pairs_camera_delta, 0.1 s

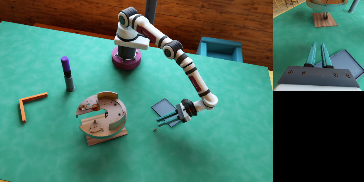R 109 145 1187, -88 40 25, -15 -75 65, 16. Camera 1042, 7 -63 -77

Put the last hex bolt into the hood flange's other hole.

position x=+7 y=+2 z=+0 rotation rx=+1.4 ry=-6.0 rz=-7.2
